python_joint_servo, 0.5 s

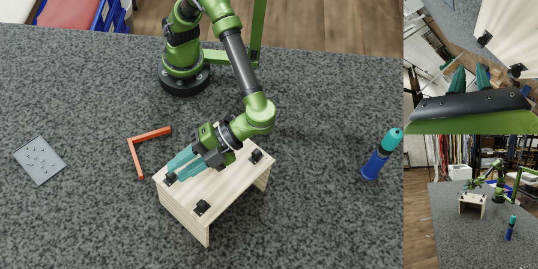R joints -35 26 -5 90 -85 93 21, 470 71 258, 39 -75 -53, 16 63 -76, 26. Camera 894 192 1108, -52 -8 -85, -13 99 -1
arm.servo_j([-0.619, 0.448, -0.094, 1.573, -1.488, 1.631, 0.361])
arm.gripper.move(0.026)

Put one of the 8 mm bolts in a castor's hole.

arm.servo_j([-0.393, 0.502, -0.151, 1.582, -1.505, 1.544, -0.186])
